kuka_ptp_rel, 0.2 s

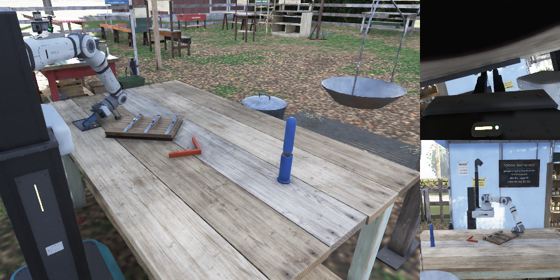R joints 50 84 63 25 96 25, 421 -288 19, -20 89 -41, -98 -15 17, 12. Torso joints 585. Base. Camera -1024 8 578, 73 -53 -44, -59 -81 0

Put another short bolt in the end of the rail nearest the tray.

PTP_REL {A1 -0.01, A2 0.23, A3 -0.29, A4 0.01, A5 0.06, A6 0.04}
